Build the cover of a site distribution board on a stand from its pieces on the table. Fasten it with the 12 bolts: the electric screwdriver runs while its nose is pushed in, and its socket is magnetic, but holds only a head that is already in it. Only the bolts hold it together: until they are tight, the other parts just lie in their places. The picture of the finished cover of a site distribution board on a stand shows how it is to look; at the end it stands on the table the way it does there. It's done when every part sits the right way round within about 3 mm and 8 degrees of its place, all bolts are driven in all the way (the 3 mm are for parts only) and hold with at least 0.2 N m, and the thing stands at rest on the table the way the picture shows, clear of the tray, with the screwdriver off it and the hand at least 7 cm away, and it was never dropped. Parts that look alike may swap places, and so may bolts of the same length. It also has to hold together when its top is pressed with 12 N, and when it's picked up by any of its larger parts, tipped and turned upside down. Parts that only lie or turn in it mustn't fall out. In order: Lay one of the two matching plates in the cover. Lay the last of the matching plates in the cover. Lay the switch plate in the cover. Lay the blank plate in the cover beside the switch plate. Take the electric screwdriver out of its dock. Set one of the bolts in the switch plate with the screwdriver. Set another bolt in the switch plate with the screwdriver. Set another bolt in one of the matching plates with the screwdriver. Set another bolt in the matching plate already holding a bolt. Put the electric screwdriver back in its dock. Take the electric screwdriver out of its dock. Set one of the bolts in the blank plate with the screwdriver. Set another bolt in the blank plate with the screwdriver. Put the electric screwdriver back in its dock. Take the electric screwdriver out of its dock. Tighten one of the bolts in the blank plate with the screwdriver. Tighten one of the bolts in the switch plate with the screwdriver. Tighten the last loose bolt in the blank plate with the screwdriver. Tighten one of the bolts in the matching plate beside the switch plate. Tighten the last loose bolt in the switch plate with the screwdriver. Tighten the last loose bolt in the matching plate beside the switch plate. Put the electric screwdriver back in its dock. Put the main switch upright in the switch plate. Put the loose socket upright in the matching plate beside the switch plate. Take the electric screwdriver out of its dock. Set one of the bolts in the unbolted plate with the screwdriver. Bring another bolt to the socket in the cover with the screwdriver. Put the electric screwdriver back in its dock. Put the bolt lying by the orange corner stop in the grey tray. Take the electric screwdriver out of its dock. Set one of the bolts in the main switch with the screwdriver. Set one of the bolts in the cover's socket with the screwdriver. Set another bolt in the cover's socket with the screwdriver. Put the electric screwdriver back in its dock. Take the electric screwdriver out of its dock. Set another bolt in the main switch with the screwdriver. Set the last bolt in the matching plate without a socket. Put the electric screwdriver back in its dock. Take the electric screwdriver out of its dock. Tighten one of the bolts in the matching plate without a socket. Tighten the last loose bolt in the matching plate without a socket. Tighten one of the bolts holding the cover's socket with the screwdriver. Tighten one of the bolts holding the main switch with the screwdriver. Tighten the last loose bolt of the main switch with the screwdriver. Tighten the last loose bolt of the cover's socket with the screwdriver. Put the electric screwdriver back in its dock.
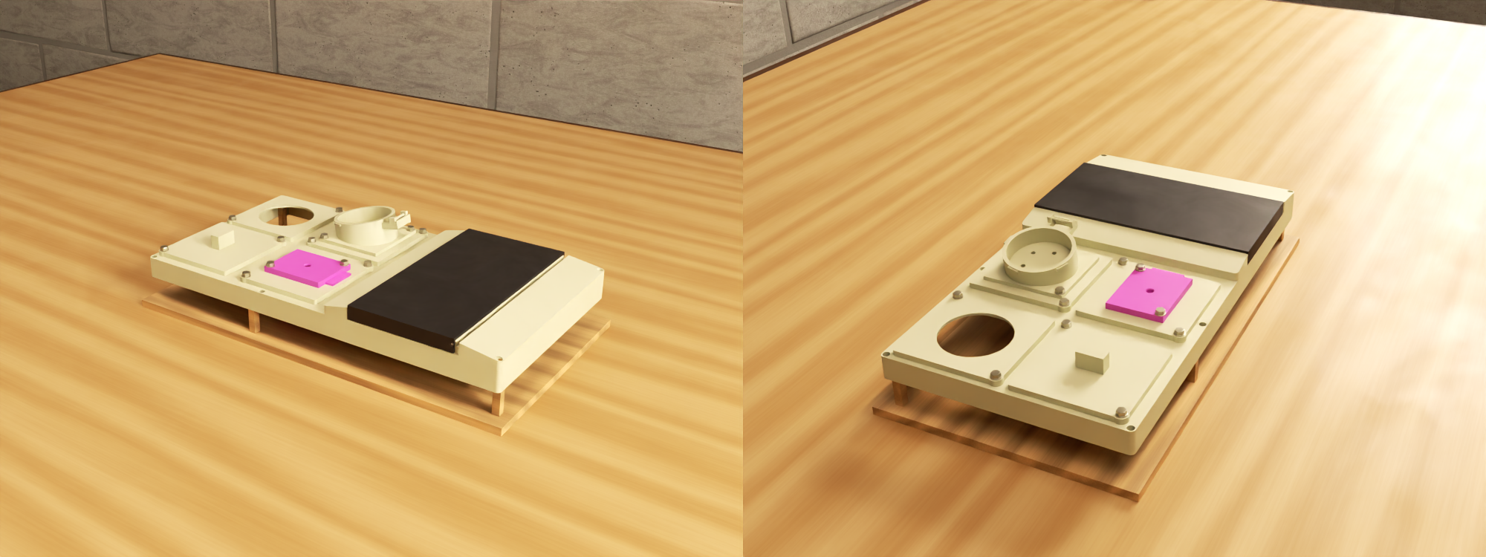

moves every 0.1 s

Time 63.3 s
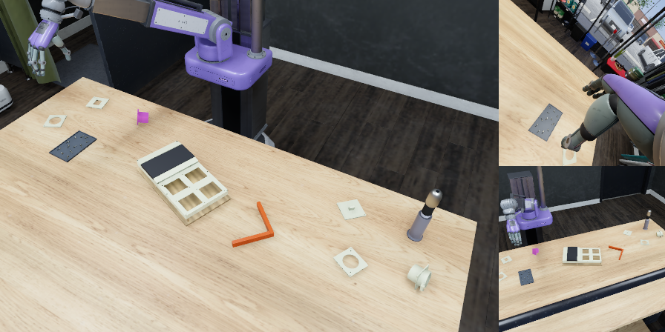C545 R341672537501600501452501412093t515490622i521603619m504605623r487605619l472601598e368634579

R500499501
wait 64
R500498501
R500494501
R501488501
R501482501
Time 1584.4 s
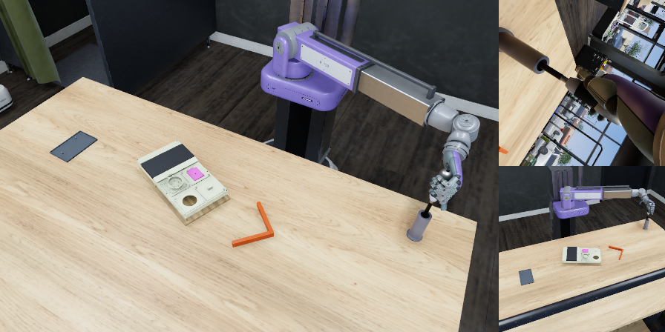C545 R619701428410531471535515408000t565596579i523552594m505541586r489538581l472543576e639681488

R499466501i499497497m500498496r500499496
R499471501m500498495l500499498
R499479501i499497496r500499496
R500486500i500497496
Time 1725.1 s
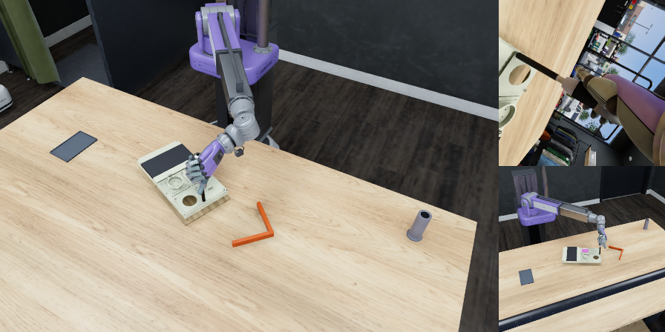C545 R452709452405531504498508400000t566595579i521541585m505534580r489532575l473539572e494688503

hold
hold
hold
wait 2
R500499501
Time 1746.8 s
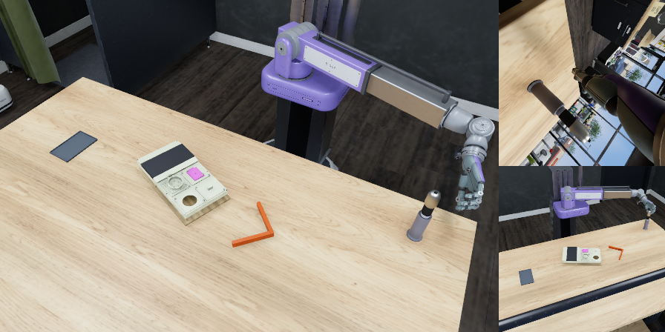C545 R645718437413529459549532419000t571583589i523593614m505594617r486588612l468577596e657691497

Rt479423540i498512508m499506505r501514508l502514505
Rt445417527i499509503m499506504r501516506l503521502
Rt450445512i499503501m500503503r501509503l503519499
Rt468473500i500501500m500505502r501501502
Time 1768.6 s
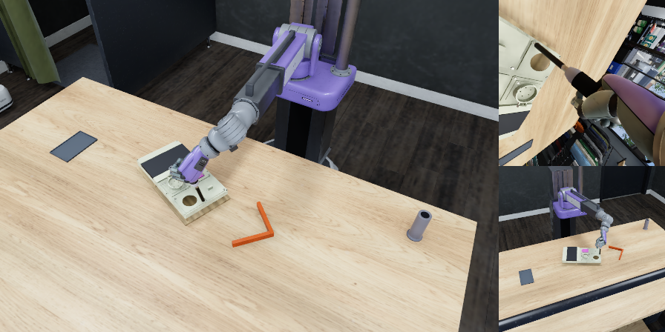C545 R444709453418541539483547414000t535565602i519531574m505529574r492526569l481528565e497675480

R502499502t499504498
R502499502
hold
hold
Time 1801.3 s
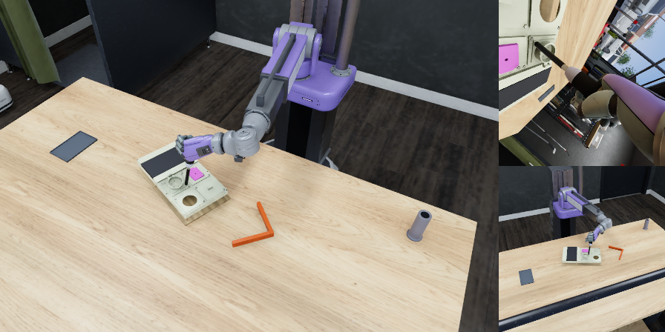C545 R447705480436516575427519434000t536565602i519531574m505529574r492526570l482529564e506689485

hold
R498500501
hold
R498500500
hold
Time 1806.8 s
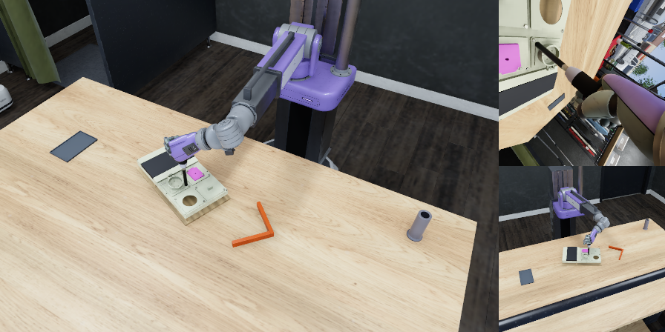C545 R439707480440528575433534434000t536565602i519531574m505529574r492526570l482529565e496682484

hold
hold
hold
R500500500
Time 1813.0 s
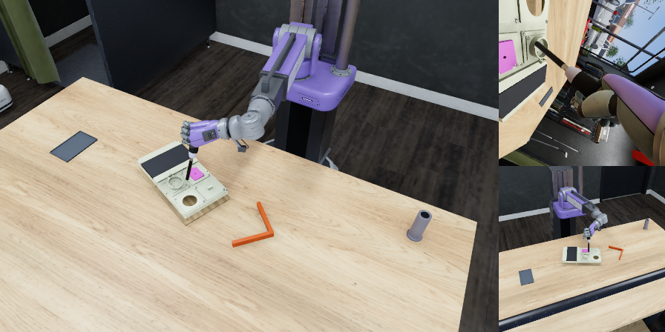C545 R449703489434530569429503430000t536565602i519531574m505529574r492526570l482529564e509685499

R493495504507499485500
R493497504508499484500
R493497503508499484500
R493498502507500484500
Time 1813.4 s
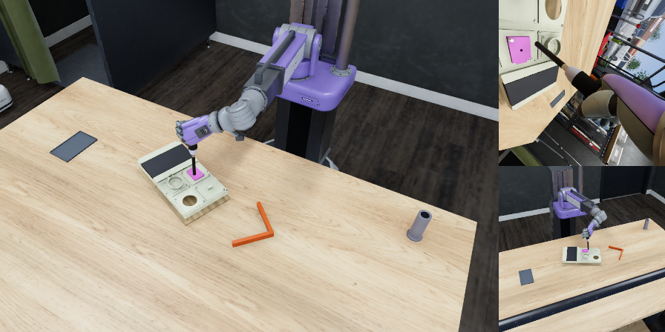C545 R447702490440535572433528431000t536566601i519531574m505529574r492526570l482529564e503676497

R493499503507500485500
R494502503506499487500
R496506502504500490500
R498507502502500494500
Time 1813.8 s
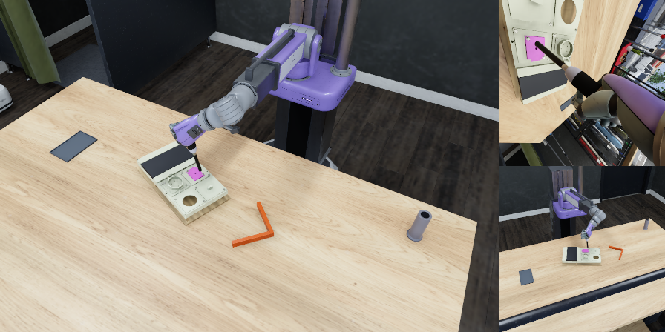C545 R444704491447539575441546434000t536566601i519531574m505529574r492526570l482529564e496672495

R499506502
R500504502t499503499l503500499
hold
hold
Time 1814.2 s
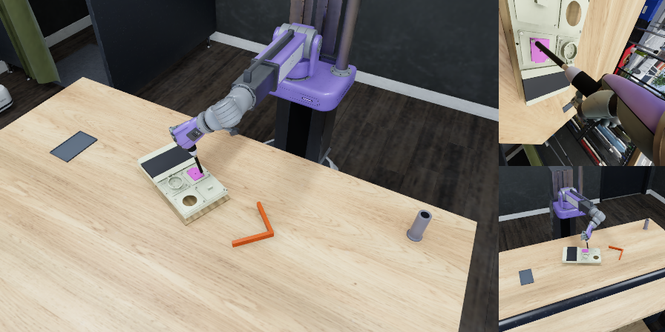C545 R444706491447539575441547434000t536565602i519531574m505529574r492526570l482529565e495673495

Rl501500499
Rl500500499
R500499501500500499500
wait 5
Rt498504498l502500499
hold
hold
R499500501
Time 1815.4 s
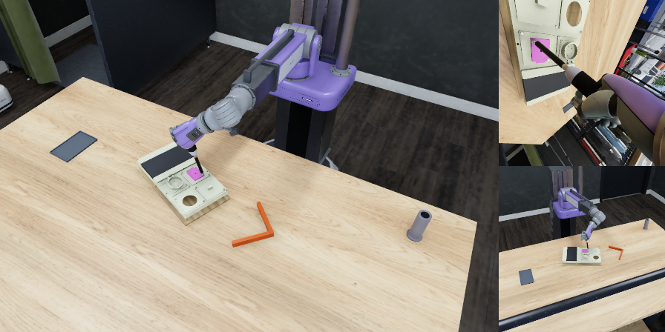C545 R444706491447539575442548434000t536565602i519531574m505529574r492526570l482528565e495673495

R499502501t498504497i500500482
R499502502500500499500
R500501502
R500501501
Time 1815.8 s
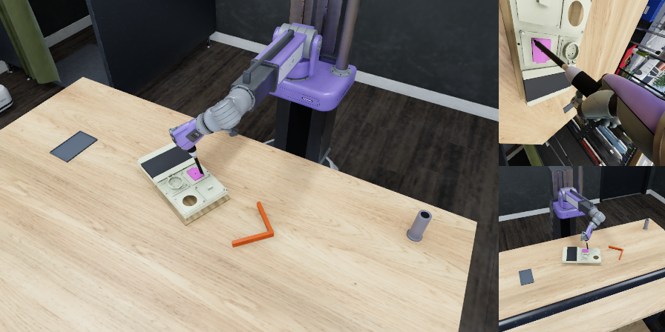C545 R444707491448539576442549435000t536566601i519531574m505529574r492526570l482528565e495674495

R500501501
hold
R500500501l502501498
Rt498503499
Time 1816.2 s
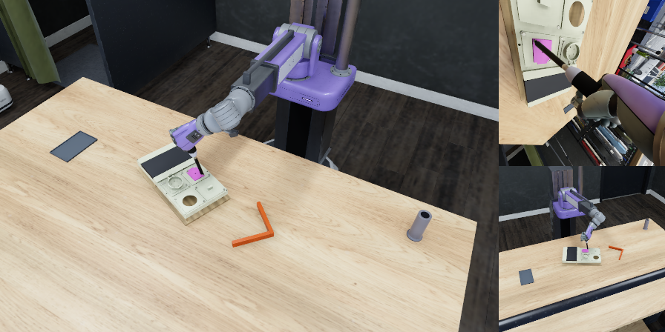C545 R444708491448539576442549435000t536566601i519531574m505529574r492526570l482529564e495675495

hold
hold
hold
hold
R500499502t498503498l503501499
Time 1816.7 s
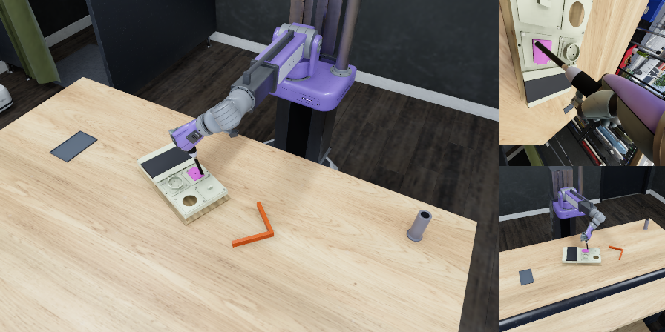C545 R444708491448539576442549435000t536565602i519531574m505529574r492526570l482529564e494675495

R501500502
R502500501
R503500501l502500499
hold
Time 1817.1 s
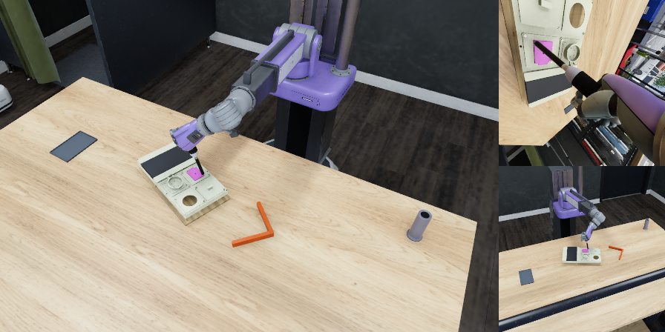C545 R445708491448540576442548435000t536565601i519531574m505529574r492526570l482529564e495675495

R502500501
R502500501
R502500501500500500500l503501499
hold
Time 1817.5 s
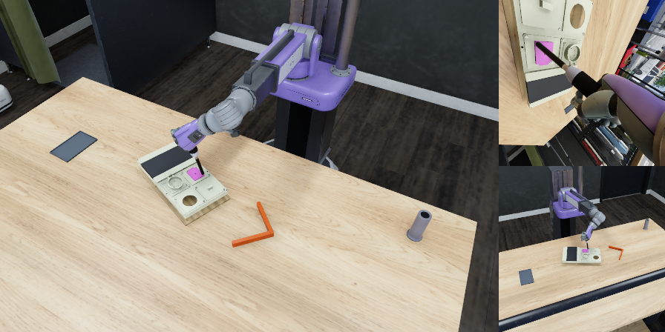C545 R445708491448540576442548434000t536565601i519531574m505529574r492526570l482529564e495675495

hold
hold
hold
hold
R500500501
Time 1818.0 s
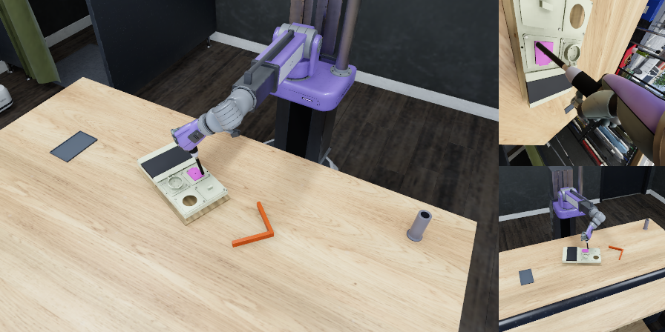C545 R445708491448540576442548435000t536565601i519531574m505529574r492526570l482529564e496675495

R498500501t498503499i501500483
R502498501500500504500
R510495501500500510500
R516494502500499513500l503501499
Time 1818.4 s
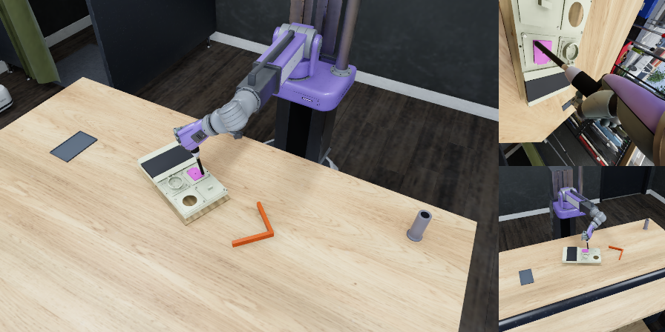C545 R448707491445535575438543434000t536565602i519531574m505529574r492526570l482529565e499676495

R518494502500499514500
R513496502500500511500
R505499501
R500502501
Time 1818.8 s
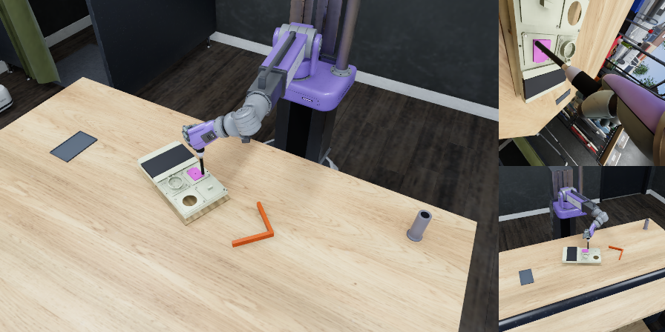C545 R452706492441529575433535434000t536565602i519531574m505529574r492526570l482529565e507680497

R499504502
R499502502
hold
hold
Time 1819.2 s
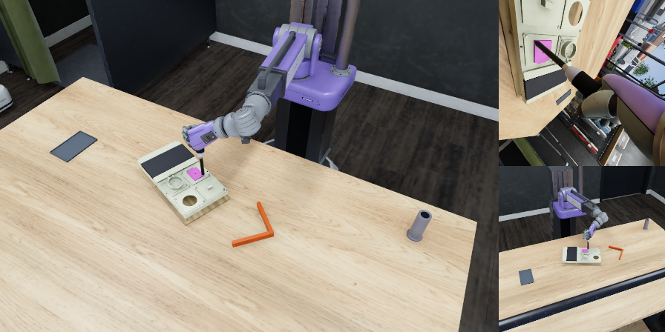C545 R452707492441529575433535434000t536565602i519531574m505529574r492526570l482529565e507681497

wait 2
Rt498503498
hold
Rl503502498
hold
R499501501
R499503501
R500504501l503501498
hold
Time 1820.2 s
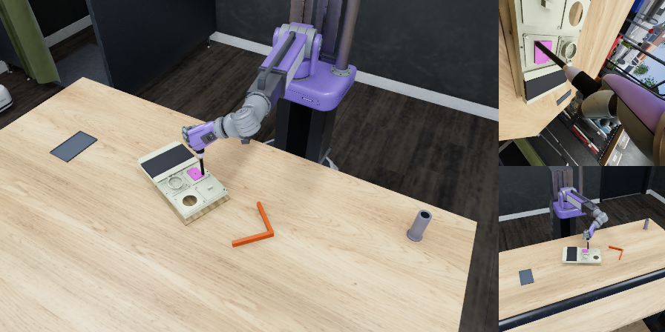C545 R452707492441529575433534434000t536565602i519531574m505529574r492526570l482530565e506681497

hold
R499502500l503500498
Rt499504498
hold
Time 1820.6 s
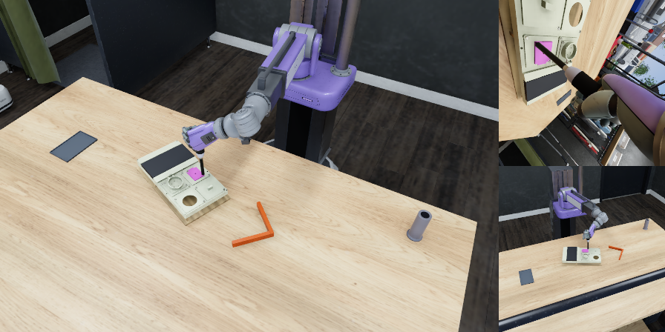C545 R452707492441530575433535434000t536565602i519531574m505529574r492526570l482529564e506682497

R499502501
R499503501
hold
hold
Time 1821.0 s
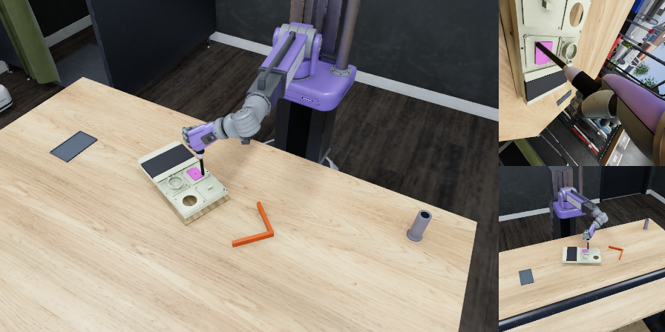C545 R452708492441530575434535434000t536565602i519531574m505529574r492526570l482529564e506682497

hold
R500502501
hold
R499502501
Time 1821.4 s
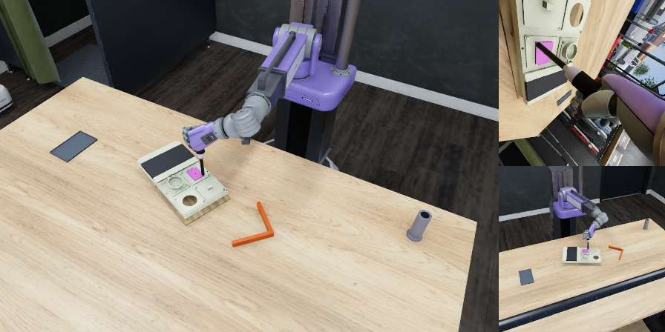C545 R452708492441530575434535434000t536565602i519531574m505529574r492526570l482529564e507682497

Rl503501499
Rt498504498
hold
hold
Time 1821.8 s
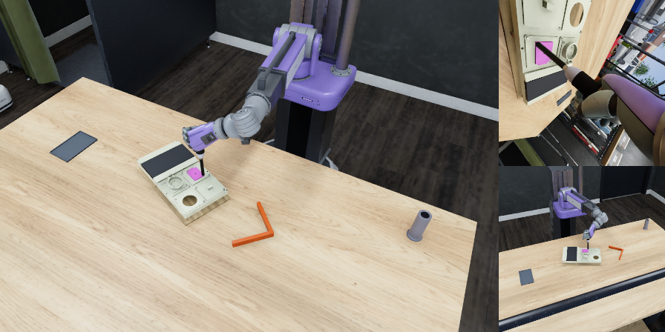C545 R452708492441530575434535434000t536565602i519531574m505529574r492526570l482529565e506682497

hold
hold
R500502501i500500483
hold
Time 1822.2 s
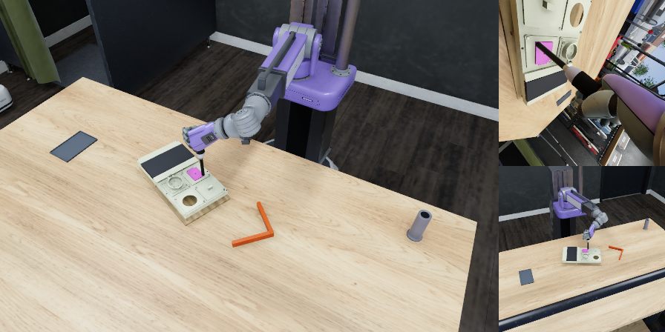C545 R452708492440530575434534434000t536565602i519531574m505529574r492526570l482529565e507682497

Rl504500498
hold
hold
hold
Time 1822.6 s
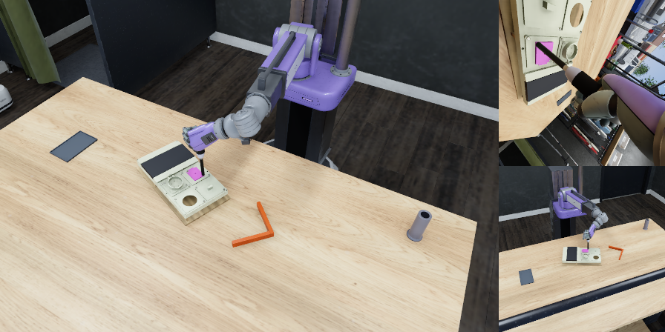C545 R452708492441530575433535434000t536565602i519531574m505529574r492526570l482529564e507682497

Rl503501499
hold
R499502501
hold
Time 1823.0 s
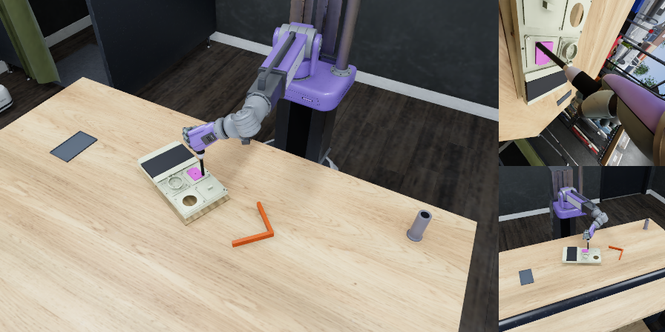C545 R452708492441530575433535434000t536565602i519531574m505529574r492526570l482529565e507682497

Ri501500483
R500500500l503501498
R500497499
hold
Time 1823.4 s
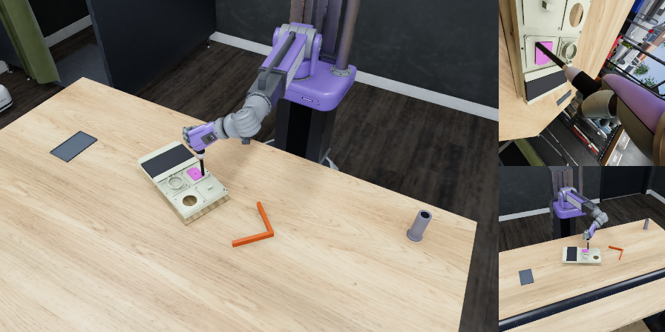C545 R452707492441529575433535434000t536565602i519531574m505529574r492526570l482529564e507681496

hold
hold
hold
hold
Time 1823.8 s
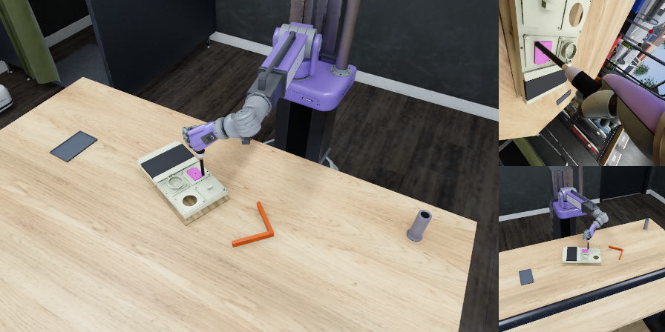C545 R452707491441529575433535434000t536565602i519531574m505529574r492526570l482529564e507681496

hold
hold
R500500500
hold
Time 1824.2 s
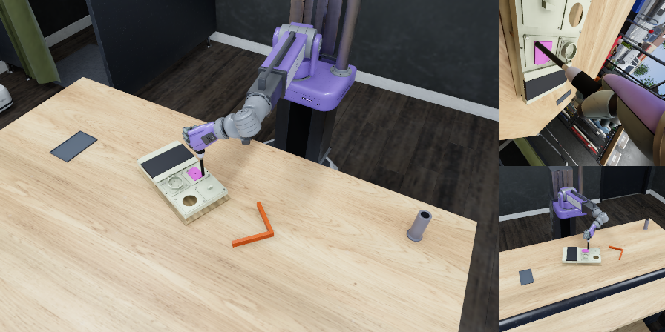C545 R452707491441529575433535434000t536565602i519531574m505529574r492526570l482529564e507681496

R496500502499500497500
R491502504498500493500
R486504506496500489500
R483506507495500486500t498504497
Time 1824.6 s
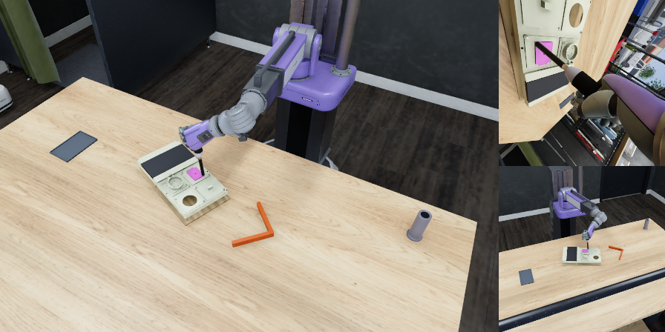C545 R449708492444536574437539433000t536565602i519531574m505529574r492526570l482529564e502678498

R481507507495500485500
R481509507495500484500
R483509506495500486500
R486508505496500489500
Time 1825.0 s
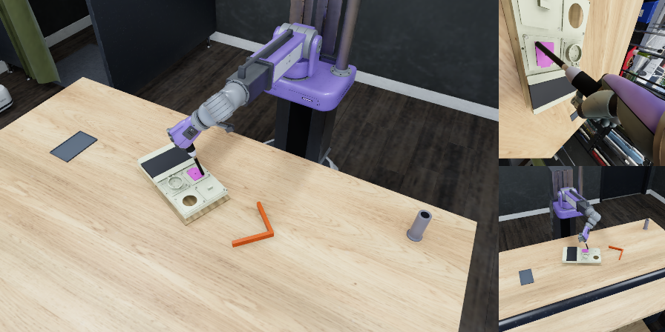C545 R442713495453553571446547430000t536566601i519531574m505529574r492526570l482529564e489674501

R492504503497500493500t498503499
R497501502l503501499
R500498501
R500496501
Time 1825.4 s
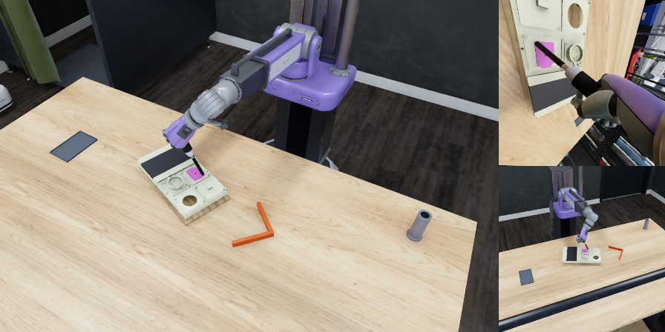C545 R440714495457557570449549429000t536565602i519531574m505529574r492526570l482529565e485673503

R500496501
hold
hold
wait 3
R500496501
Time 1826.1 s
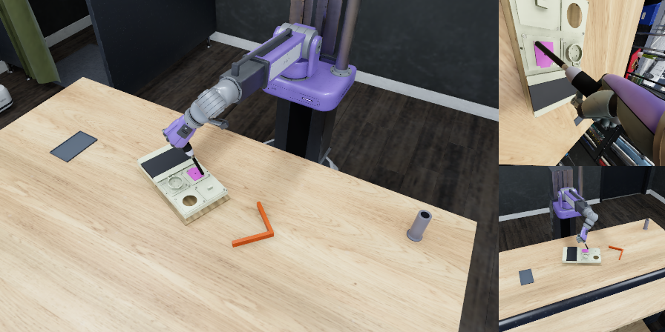C545 R440713495457557570449549429000t536565602i519531574m505529574r492526570l482529565e485672503

R500493501500501500500
R498490501501502501500
R494488502503504503500l503501498
R490487503505506506500
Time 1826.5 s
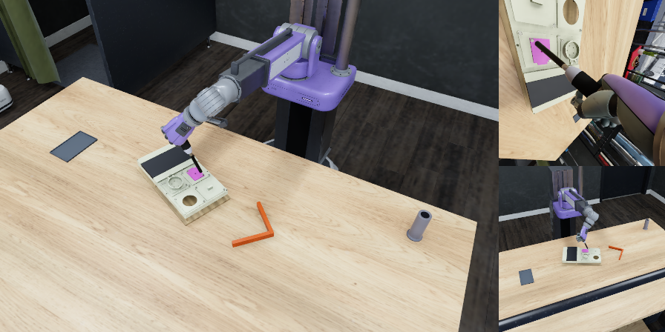C545 R438710496458554573446549432000t536565602i519531574m505529574r492526570l482529565e484670501

R488489504507508508500
R489492503507508508500
R491495503506507506500
R494497502504504504500
